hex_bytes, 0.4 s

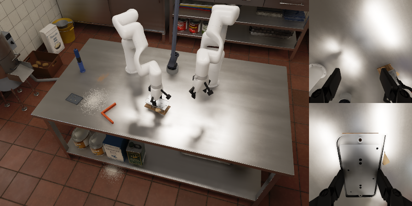R -38 1322 1168, 0 100 0, -50 0 -86, 71. L 237 1185 1096, 0 100 0, -83 0 -55, 84. Camera 2156, -3 76 65, 100 4 0

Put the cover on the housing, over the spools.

80080180080B80080007C8008008008008008000D2
